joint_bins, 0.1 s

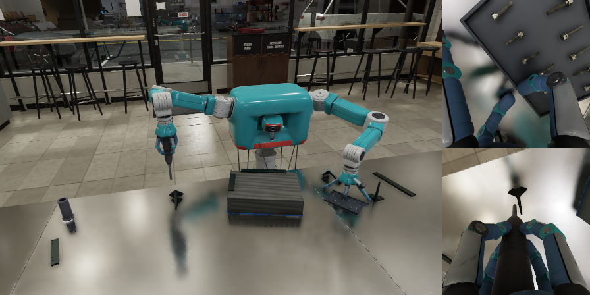R joints 94 105 -77 92 108 -100 -22, 389 -551 252, 0 1 -100, 85 52 0, 24, tips 0 -18 122, 15 0 123, 0 20 122, -23 0 122. L joints 73 49 -72 90 -98 82 14, 511 216 2, 1 0 -100, 75 -66 1, 10, tips 0 11 111, 96 0 109, 0 -12 111, -95 0 110. Torso joints 336. Base. Camera 1478 -489 793, -88 13 -45, 16 99 -3

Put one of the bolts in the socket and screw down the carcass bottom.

128 128 128 128 128 128 128 20 128 128 128 128 128 128 128 128 128 128 128 128 128 128 128 128 128 128 128 14 128 128 128 128 128 128 128 128 128 128 128 128 128 128 128 128
